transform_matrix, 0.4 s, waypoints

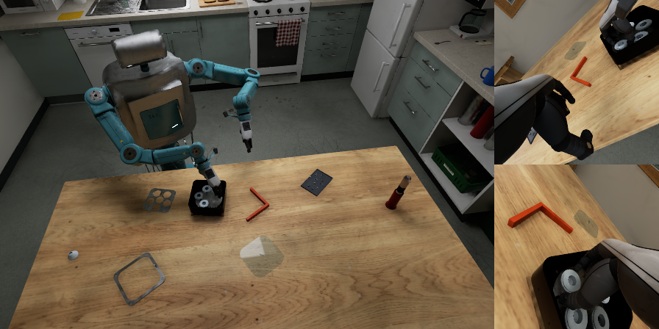R 586 55 818, 2 0 -100, 100 -2 2, 31, tips 15 15 124, 15 79 126, 6 44 74. L 479 290 897, 0 0 -100, -97 26 0, 38, tips 15 -11 114, 15 -83 115, 6 -44 74. Base. Camera 1358 -223 1902, -58 34 -75, 53 85 -3
right matrix: 0.018 1.000 0.019 0.586 1.000 -0.018 0.005 0.055 0.005 0.019 -1.000 0.818; gripper: 0.031; thumb: 0.015 0.015 0.124; index: 0.015 0.079 0.126; middle: 0.006 0.044 0.074
left matrix: -0.262 -0.965 -0.003 0.479 -0.965 0.262 0.004 0.290 -0.003 0.004 -1.000 0.897; gripper: 0.038; thumb: 0.015 -0.011 0.114; index: 0.015 -0.083 0.115; middle: 0.006 -0.044 0.074
base: 0.000 0.000 0.000

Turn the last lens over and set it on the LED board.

right matrix: 0.018 1.000 0.019 0.583 1.000 -0.018 0.005 0.055 0.005 0.019 -1.000 0.882
left matrix: -0.262 -0.965 -0.004 0.479 -0.965 0.262 0.004 0.290 -0.003 0.005 -1.000 0.897; thumb: 0.015 -0.010 0.114
